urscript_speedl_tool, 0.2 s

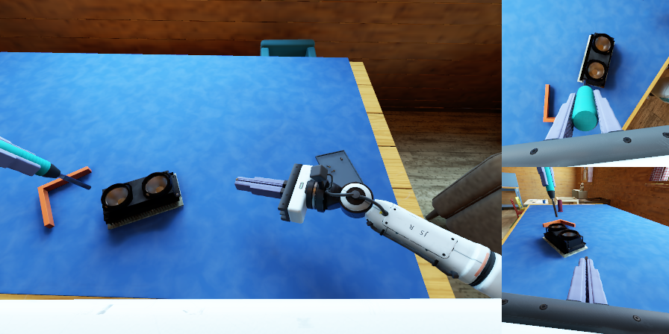R -22 516 299, -90 30 33, 37 10 92, 2. L -439 390 274, 31 94 11, 68 -14 -72, 33. Base. Head 0 56. Camera 605, 0 83 56, 100 0 0

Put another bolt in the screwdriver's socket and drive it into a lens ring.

speedl(in_tool([0.006, -0.021, 0.024, 0.00, 0.18, -0.36]), a=5) # right
rq_move(254) # right
speedl(in_tool([0.126, 0.083, -0.092, 0.24, -0.47, -0.39]), a=5) # left
rq_move(254) # left
set_base([0.000, 0.000, 0.00])
set_head([0.00, 0.00])
